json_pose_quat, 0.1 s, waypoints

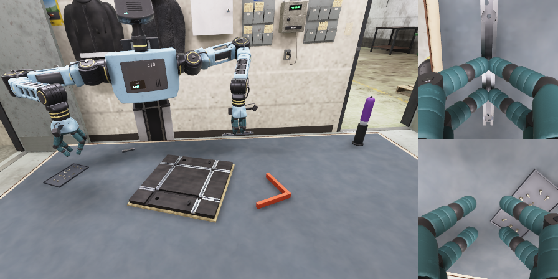R 353 -311 143, 0 0 -100, 0 -100 0, 22, tips 19 -19 131, 19 19 131, -19 19 131, -19 -19 131. L 301 395 81, 0 -1 -100, 99 -16 0, 0, tips 19 7 128, 19 -7 128, -19 -7 129, -19 7 128. Base. Camera 1214 27 548, -86 21 -46, 26 96 -5
{"right": {"position": [0.353, -0.311, 0.143], "rotation": [0.002, -1.000, 0.001, 0.000], "gripper": 0.022, "thumb": [0.019, -0.019, 0.131], "index": [0.019, 0.019, 0.131], "middle": [-0.019, 0.019, 0.131], "ring": [-0.019, -0.019, 0.131]}, "left": {"position": [0.301, 0.395, 0.081], "rotation": [0.003, 0.761, 0.649, -0.001], "gripper": 0.000, "thumb": [0.019, 0.007, 0.128], "index": [0.019, -0.007, 0.128], "middle": [-0.019, -0.007, 0.129], "ring": [-0.019, 0.007, 0.128]}, "base": [0.000, 0.000, 0.000]}

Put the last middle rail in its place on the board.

{"right": {"rotation": [0.003, -1.000, -0.004, 0.002], "ring": [-0.019, -0.020, 0.131]}, "left": {"rotation": [0.003, 0.761, 0.649, 0.002], "thumb": [0.019, -0.001, 0.125], "index": [0.019, 0.007, 0.120], "middle": [-0.019, 0.008, 0.121], "ring": [-0.019, -0.007, 0.120]}, "base": [-0.002, 0.027, -0.091]}
